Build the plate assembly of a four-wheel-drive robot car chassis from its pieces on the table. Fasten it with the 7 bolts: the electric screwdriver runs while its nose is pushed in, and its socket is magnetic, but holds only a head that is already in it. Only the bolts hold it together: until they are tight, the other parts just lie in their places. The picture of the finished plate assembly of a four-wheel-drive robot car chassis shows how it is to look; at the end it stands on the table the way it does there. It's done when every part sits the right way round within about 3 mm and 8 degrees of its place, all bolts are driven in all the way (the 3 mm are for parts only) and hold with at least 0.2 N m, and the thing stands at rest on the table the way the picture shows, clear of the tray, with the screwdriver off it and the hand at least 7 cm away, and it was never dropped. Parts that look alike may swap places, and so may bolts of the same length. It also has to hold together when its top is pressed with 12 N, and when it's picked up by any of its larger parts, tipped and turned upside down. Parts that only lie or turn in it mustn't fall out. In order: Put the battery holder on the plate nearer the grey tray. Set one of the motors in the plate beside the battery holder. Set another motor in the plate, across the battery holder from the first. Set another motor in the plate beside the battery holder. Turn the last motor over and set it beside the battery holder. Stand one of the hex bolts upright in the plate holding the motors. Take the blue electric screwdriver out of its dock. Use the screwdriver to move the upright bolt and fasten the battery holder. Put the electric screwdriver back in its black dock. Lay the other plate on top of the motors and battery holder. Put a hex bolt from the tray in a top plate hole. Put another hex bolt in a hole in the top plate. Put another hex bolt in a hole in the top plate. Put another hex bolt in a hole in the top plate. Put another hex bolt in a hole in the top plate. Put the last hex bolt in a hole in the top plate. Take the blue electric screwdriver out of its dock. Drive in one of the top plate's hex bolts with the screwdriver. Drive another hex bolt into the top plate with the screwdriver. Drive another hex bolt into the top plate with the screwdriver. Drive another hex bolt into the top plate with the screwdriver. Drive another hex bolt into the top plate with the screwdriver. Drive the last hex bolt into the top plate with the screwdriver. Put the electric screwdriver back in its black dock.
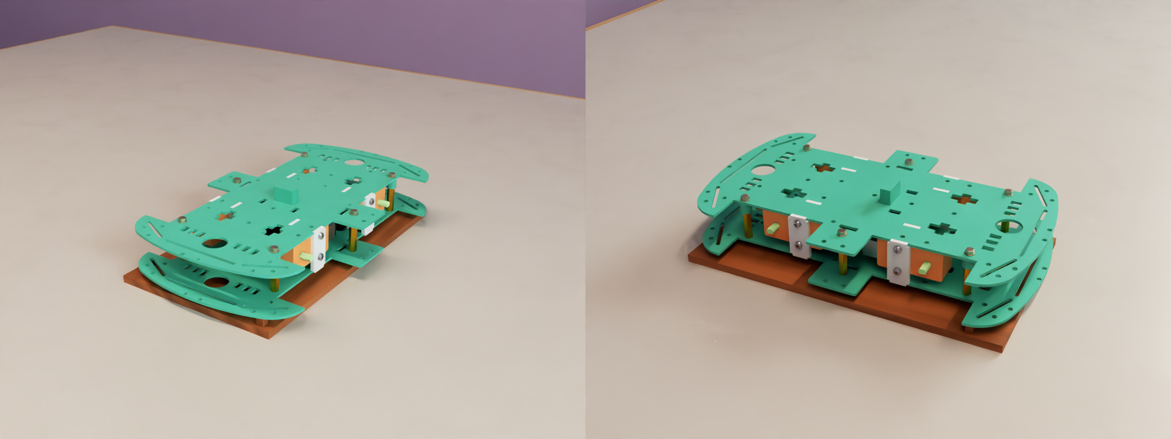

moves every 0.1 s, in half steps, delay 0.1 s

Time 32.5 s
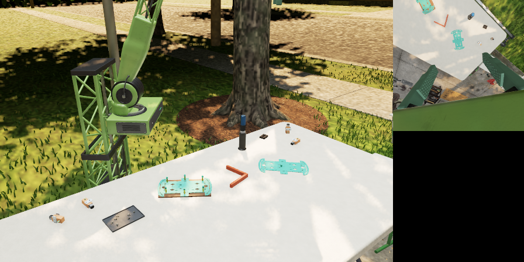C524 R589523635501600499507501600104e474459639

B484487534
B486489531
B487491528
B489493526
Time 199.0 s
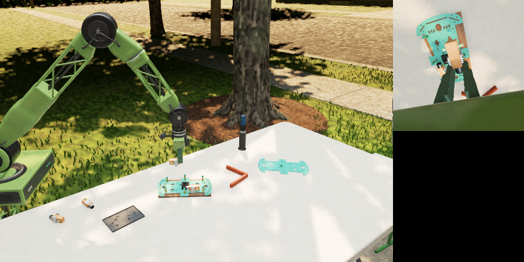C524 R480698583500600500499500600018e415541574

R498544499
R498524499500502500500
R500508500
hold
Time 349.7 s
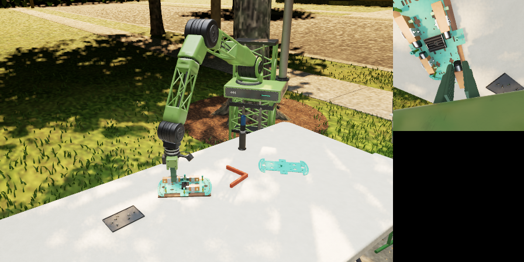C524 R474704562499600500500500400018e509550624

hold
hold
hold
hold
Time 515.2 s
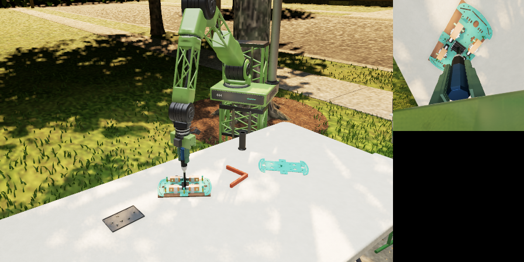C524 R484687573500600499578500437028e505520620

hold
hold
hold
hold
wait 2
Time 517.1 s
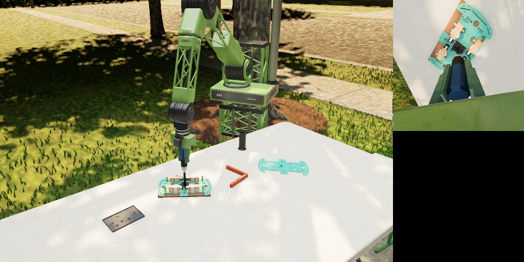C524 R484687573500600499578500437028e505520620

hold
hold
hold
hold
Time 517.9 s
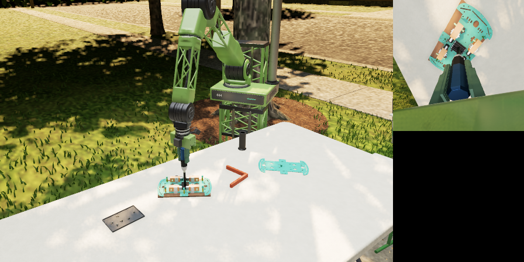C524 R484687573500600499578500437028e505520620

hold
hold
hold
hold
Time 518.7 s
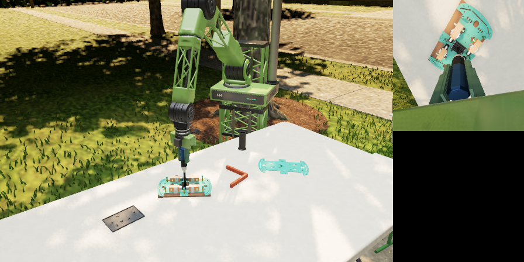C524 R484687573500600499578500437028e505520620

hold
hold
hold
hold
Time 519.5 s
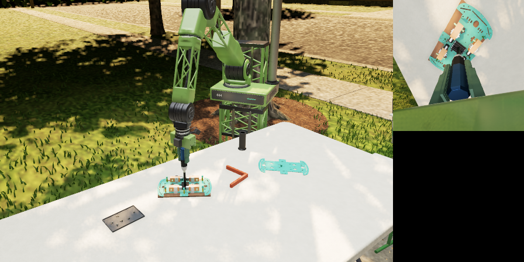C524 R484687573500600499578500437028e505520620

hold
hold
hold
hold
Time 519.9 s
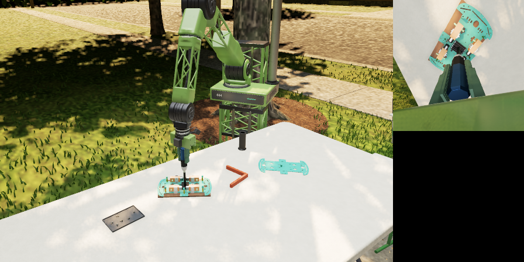C524 R484687573500600499578500437028e505520620

hold
hold
hold
hold
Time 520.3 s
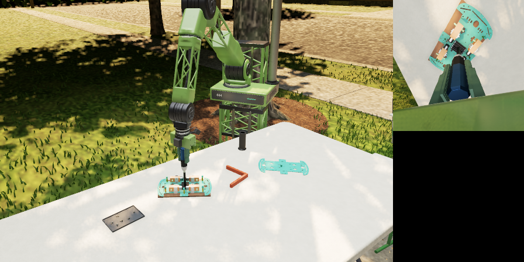C524 R484687573500600499578500437028e505520620

hold
hold
hold
hold
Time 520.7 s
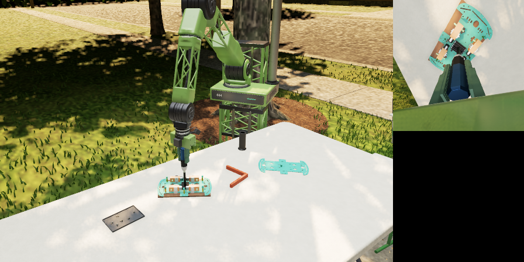C524 R484687573500600499578500437028e505520620

hold
R500504500
R500502500
R500498500
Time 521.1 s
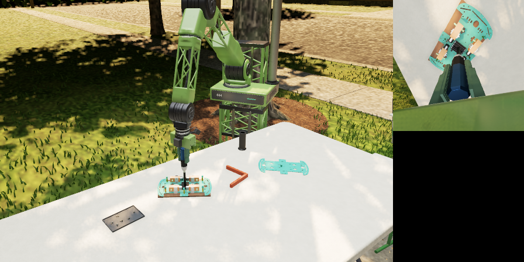C524 R484687573500600499578500437028e505520620

R500496500
R500494500
R500490500
R500488500
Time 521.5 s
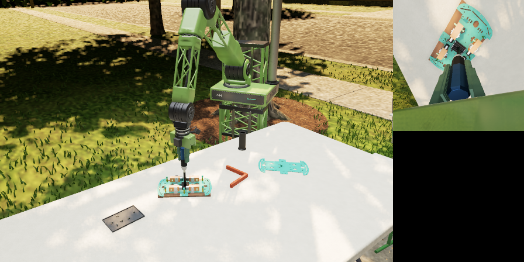C524 R484686573500600499578500437028e505519620

R500488500
R500482500
R502476501
R502470501
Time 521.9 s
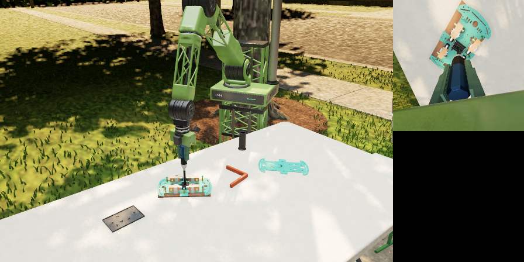C524 R484683573500600499578500437028e506516622

R500464500
R498466499
R500474500
R500488500
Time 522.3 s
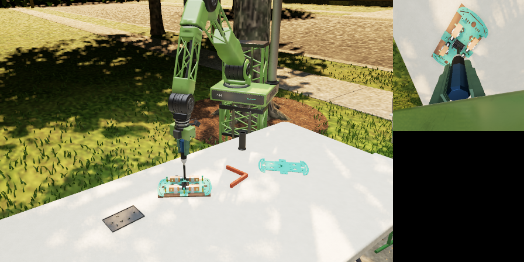C524 R484676573500600499578500437028e507511625

hold
hold
hold
R500498500
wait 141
R497498500
R489498498
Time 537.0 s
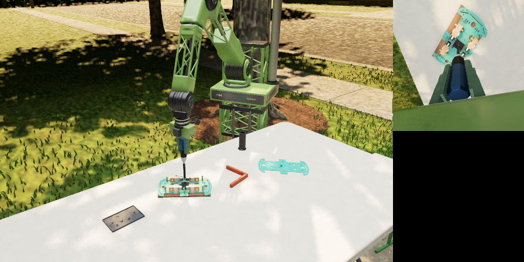C524 R484675573500600499578500437028e507511626

R476500497
R457502494
R441504491
R423506488
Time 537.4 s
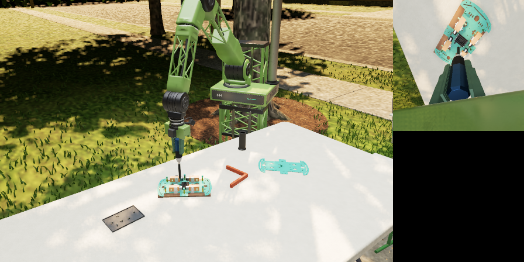C524 R475676572500600499578500437028e502513626

R416506487
R421504489
R436502491
R454502494
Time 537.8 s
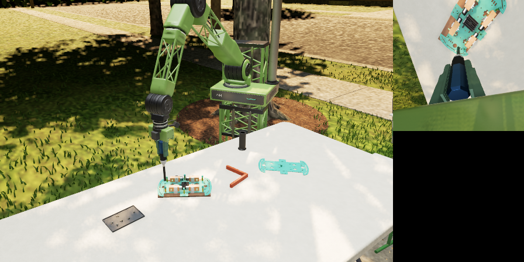C524 R458677570500600500578500437028e491519627

R471500496
hold
R497498500
hold
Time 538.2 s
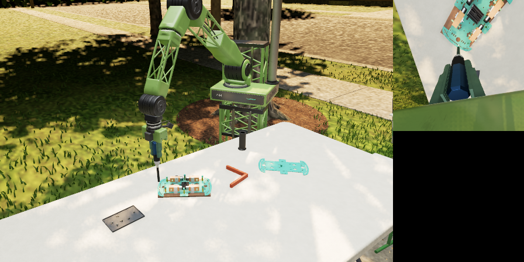C524 R454677569499600499578500437028e489520628

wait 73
R500504500
R500514500
R501528498
R501538498
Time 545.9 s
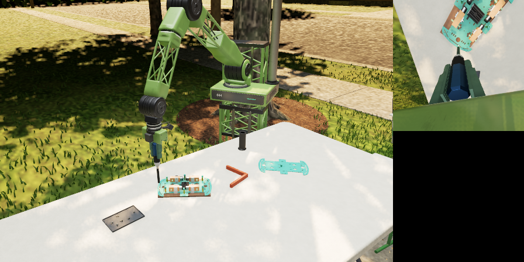C524 R454681569500600499578500437028e489522626

R501536498
R500522500
R499512502
R499508502
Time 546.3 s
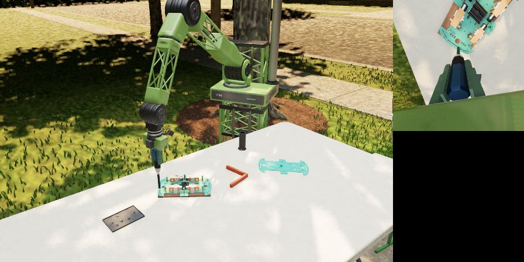C524 R454687569500600499578500437028e487527624

R500506500
R500506500
R500508500
R498506499
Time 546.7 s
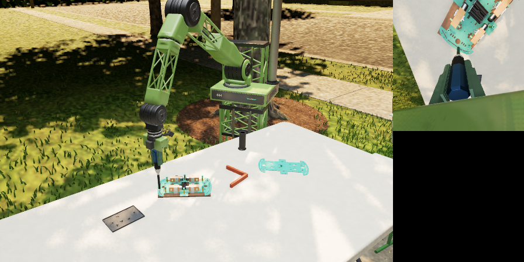C524 R454687569500600499578500437028e487527623

R498506499
R501506498
hold
R503504500
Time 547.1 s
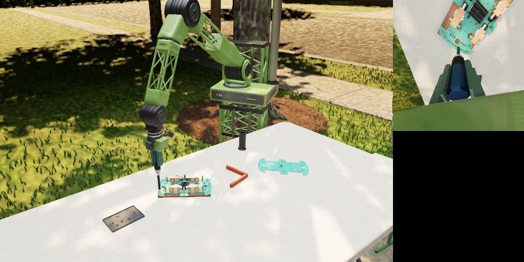C524 R454688569499600499578500437028e487527623

R502506501
R500506503
hold
hold
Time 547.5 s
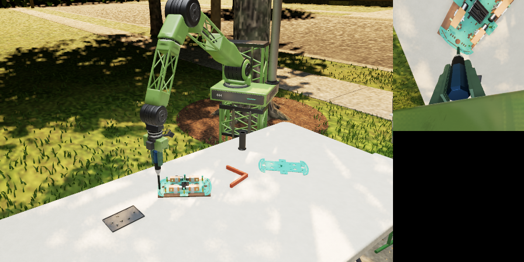C524 R454688569499600499578500437028e487527623

R499506502
hold
R497506500
hold
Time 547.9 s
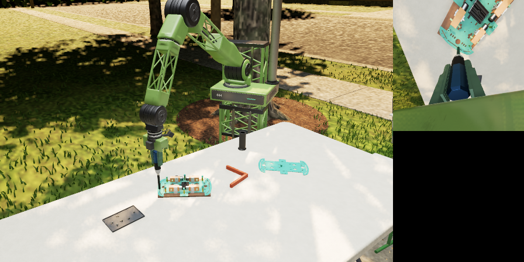C524 R454688569500600499578500437028e487527623

hold
R500504500
hold
R500506500
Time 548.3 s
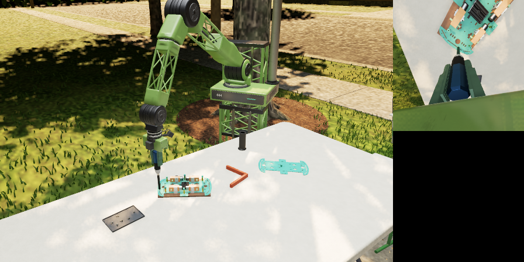C524 R454688569500600499578499437028e487527623

R500504500
R502498501
R502498501
hold
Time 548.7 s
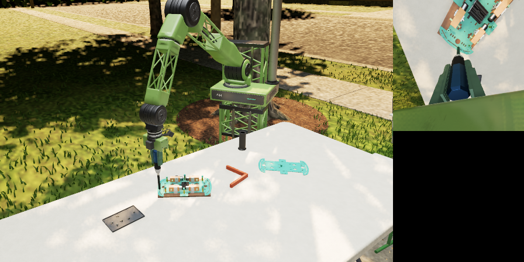C524 R454687569499600499578500437028e487527623

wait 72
R500500500
hold
R500496500
R500490500
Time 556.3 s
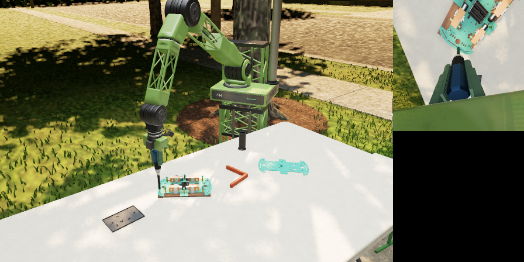C524 R454687569499600499578500437028e487527624

R500482500
R500474500
R500468500
R500464500
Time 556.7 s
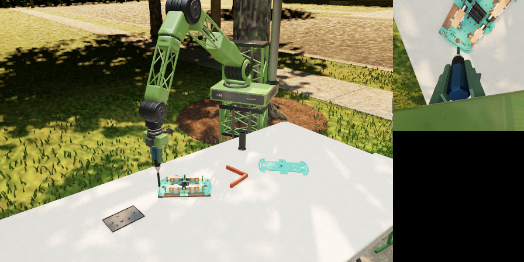C524 R454682569500600499578500437028e488523625

R500464500
R500474500
R500486500
hold
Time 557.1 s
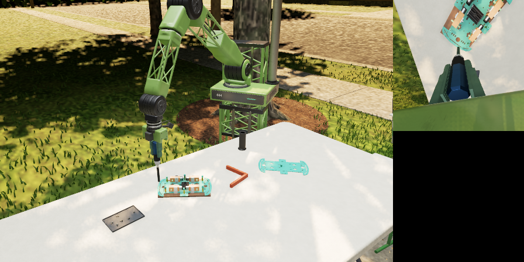C524 R454677569499600499578500437028e490520628

R500496500
hold
hold
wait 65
R507498501
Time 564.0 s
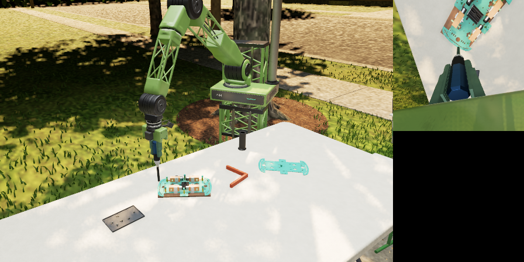C524 R454676569499600499578500437028e490520628

R516498500
R531496504
R547496507
R557494508
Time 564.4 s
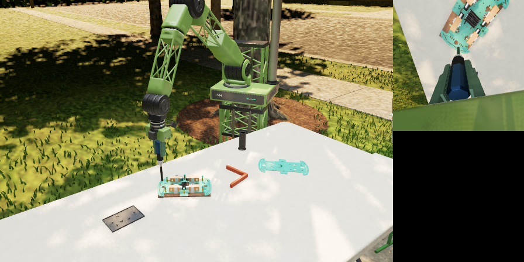C524 R461676570499600499578500437028e494517627

R560496507
R560496510
R560494510
R559496509
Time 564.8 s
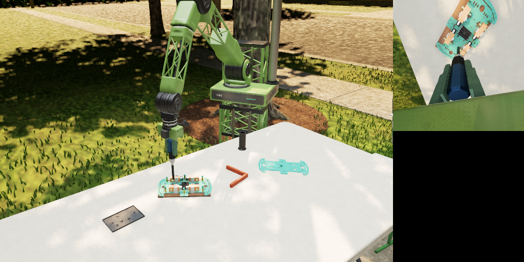C524 R473676571499600499578500437028e500514626

R553502507
R540512506
R526518504
R511518502
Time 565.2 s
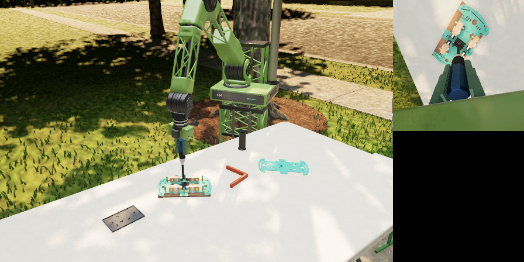C524 R483678573500600499578500437028e507513624

R504514501
R500508500
hold
hold
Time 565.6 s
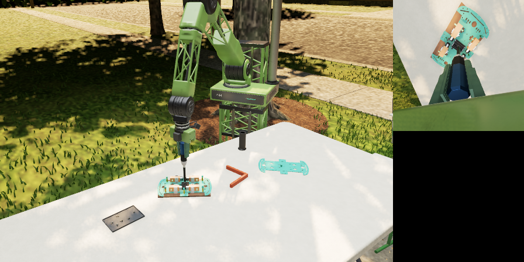C524 R484680573500600499578500437028e506515623

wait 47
R500504500
R500510500
R500514500
R500514500
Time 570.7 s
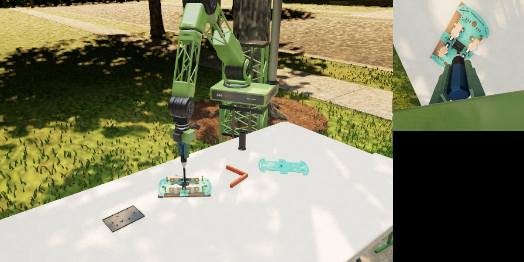C524 R484682573500600499578500437028e506516622

R500512500
R500508500
R499504502
R499504502
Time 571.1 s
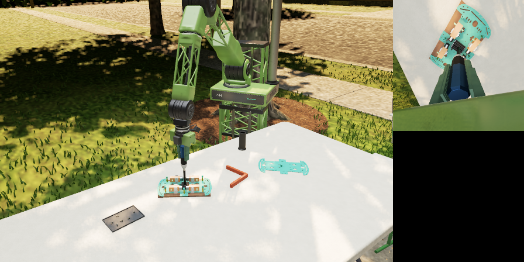C524 R484684573500600499578500437028e505518621

hold
R500504500
hold
hold
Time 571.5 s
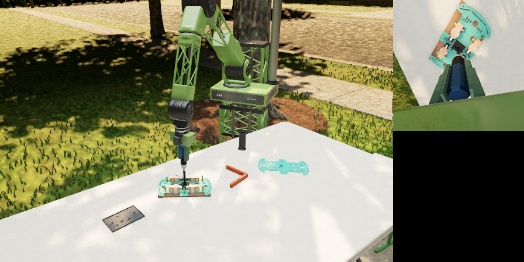C524 R484685573500600499578500437028e505518621

hold
hold
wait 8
R501502498
R500500500
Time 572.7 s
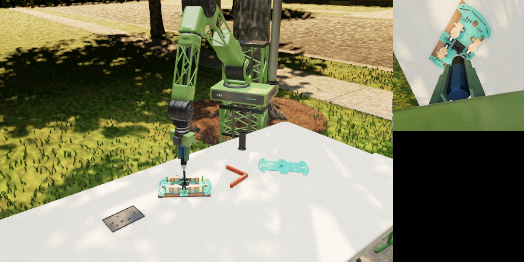C524 R484685573500600499578500437028e505518621

hold
hold
R499502502
hold
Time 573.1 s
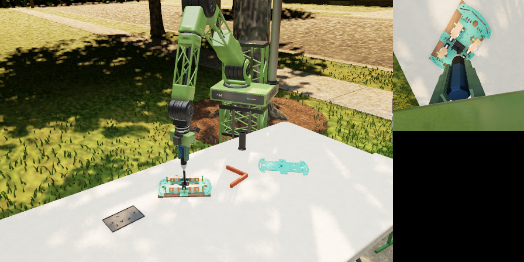C524 R484684573500600499578499437028e505518621

R500502503
R502502501
hold
R503502500
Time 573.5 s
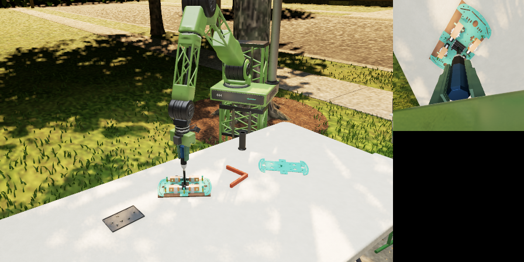C524 R484684573499600499578500437028e505518621

hold
R503502500
R501502498
hold
